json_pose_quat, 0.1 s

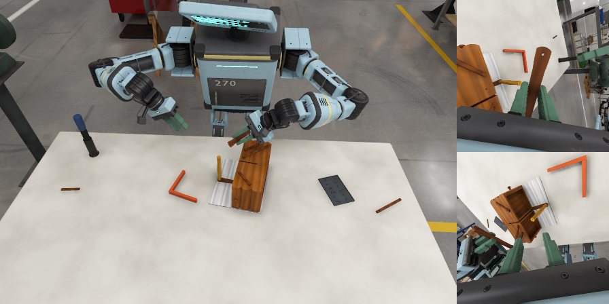R 446 -196 1089, 0 57 -82, -34 -77 -54, 35. L 468 17 1059, 0 -77 -63, -54 -53 65, 19. Base. Camera 1284 26 1823, -70 -4 -71, -5 100 0
{"right": {"position": [0.446, -0.196, 1.089], "rotation": [0.294, -0.940, 0.167, 0.050], "gripper": 0.035}, "left": {"position": [0.468, 0.017, 1.059], "rotation": [0.411, 0.867, -0.256, 0.121], "gripper": 0.019}, "base": [0.000, 0.000, 0.000]}

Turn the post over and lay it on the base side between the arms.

{"right": {"position": [0.428, -0.242, 1.073], "rotation": [0.154, -0.973, 0.169, 0.028]}, "left": {"position": [0.465, 0.013, 1.042], "rotation": [0.316, 0.863, -0.370, 0.135], "gripper": 0.015}}
